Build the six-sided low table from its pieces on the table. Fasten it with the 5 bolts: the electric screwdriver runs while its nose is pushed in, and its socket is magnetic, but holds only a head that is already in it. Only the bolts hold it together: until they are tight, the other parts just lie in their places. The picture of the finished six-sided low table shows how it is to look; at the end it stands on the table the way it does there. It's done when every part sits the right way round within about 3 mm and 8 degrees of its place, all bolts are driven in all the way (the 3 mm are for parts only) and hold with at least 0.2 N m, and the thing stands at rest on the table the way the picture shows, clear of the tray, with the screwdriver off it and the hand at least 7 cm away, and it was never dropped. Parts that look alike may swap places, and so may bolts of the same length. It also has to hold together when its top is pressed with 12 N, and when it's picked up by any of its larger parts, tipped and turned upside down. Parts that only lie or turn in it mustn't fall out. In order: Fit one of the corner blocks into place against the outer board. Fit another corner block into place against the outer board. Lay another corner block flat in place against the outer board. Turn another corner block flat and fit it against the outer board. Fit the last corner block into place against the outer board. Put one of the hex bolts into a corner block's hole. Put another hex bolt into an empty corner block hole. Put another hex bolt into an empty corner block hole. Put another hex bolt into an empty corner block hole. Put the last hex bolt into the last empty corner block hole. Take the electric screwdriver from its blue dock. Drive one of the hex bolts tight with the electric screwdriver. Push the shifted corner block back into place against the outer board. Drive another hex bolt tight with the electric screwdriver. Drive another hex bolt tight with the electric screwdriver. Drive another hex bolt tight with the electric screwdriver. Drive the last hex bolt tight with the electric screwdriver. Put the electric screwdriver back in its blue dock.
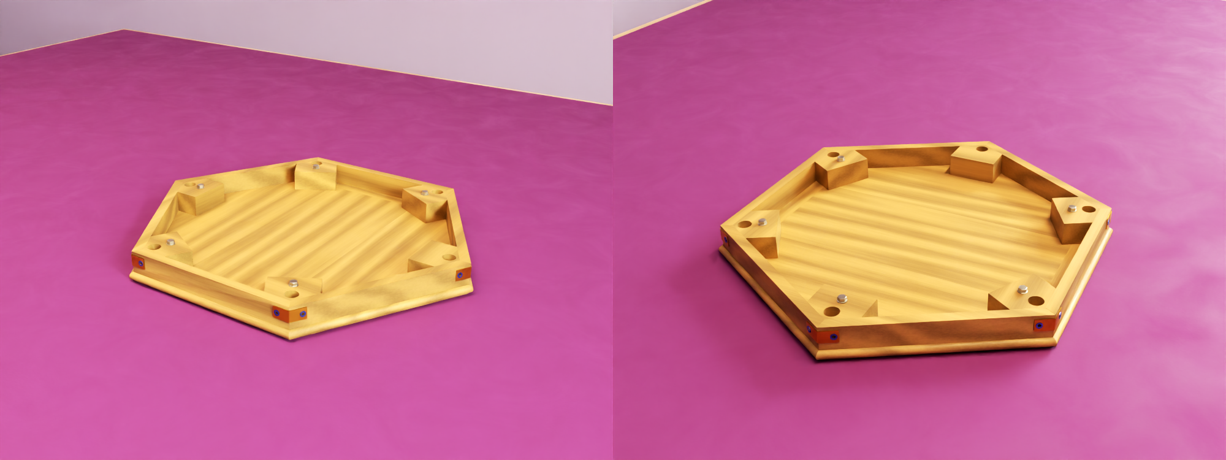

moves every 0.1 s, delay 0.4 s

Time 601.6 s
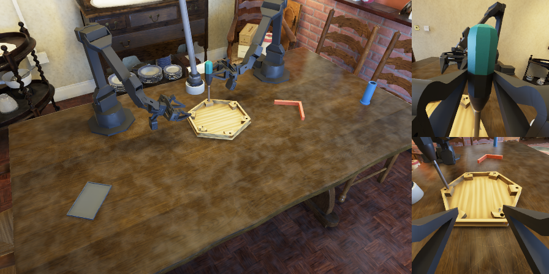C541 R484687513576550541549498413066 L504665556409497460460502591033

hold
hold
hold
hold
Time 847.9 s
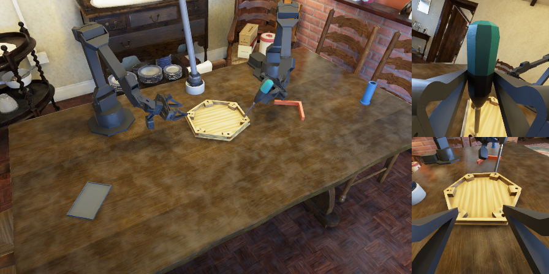C541 R481685512576550542547501412066 L560665516435484426434465566033

R478470477505510523500 L576456489493481493500
R473472473503513525500 L577456493493481493500
R470473470501516525500 L578457497493481492500
R468474467499519525500 L579457500494481492500
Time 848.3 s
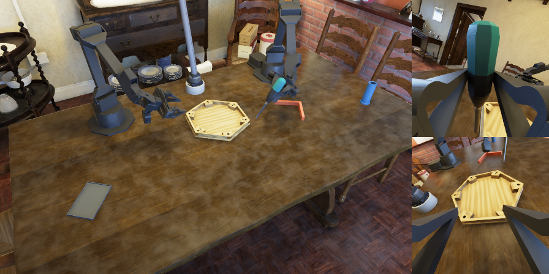C541 R477678509568557546542521412066 L575662510446487417422469555033

R469475467498520523500 L580457503494480492500
R472477470496519520500 L581457506495480492500
R477478474495517516500 L580457509495480492500
R483481479495513511500 L578457512495480492500
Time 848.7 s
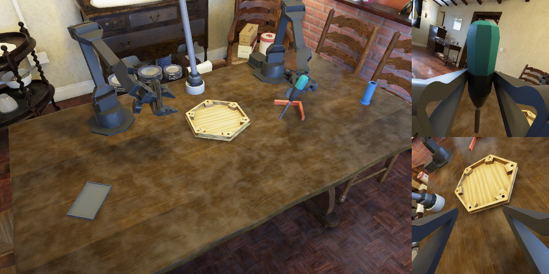C541 R469673502555572542520537409066 L598658507462491408411475539033

R489482484495509506500 L576456515495481492500
R494485490496505502500 L575454520496481491500
L575453524496480491500
L574453529496480491500
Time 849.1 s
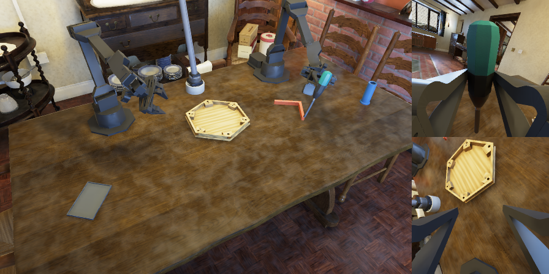C541 R460669493542585531490538408066 L625654509484496401403482517033

L571454532496480491500
L568454535497480491500
L565454539497480491500
L562453543497480490500
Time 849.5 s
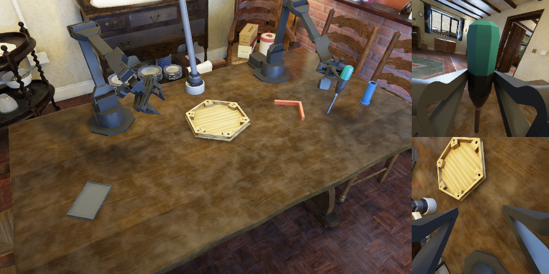C541 R458668491540587528484537408066 L645651513501499400401487499033

L559452546497480490500
L558452548498480490500
L556451550498480490500
L555450553499480490500
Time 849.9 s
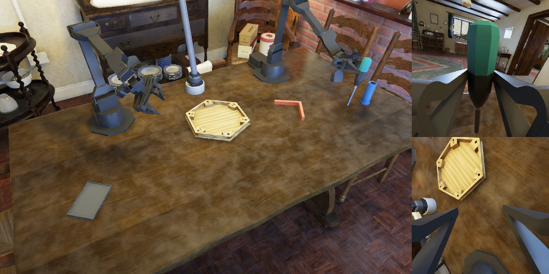C541 R458668491540587528484537408066 L666647522521501402403492479033

L552450557499480490500
L548451561499480490500
L541461559499481492500
L532483548500485496500
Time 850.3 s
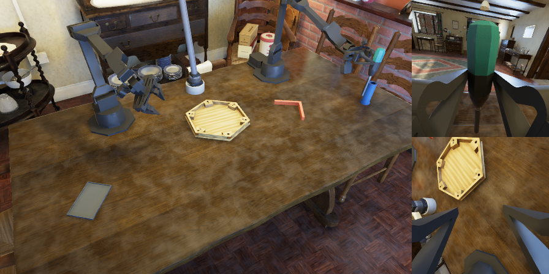C541 R458668491540587528484537408066 L684642535541503409409498459033

L522500534500490499500
L512508521500495500500
L506509511499498500500
hold
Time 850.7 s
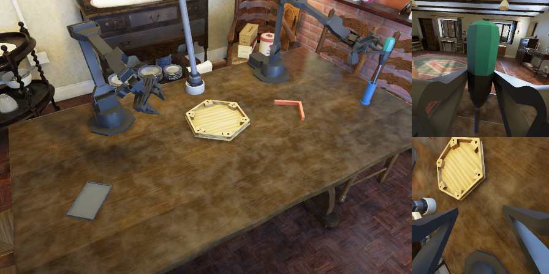C541 R458668491540587528484537408066 L702638553560505420420504440033

L501499502
hold
hold
hold
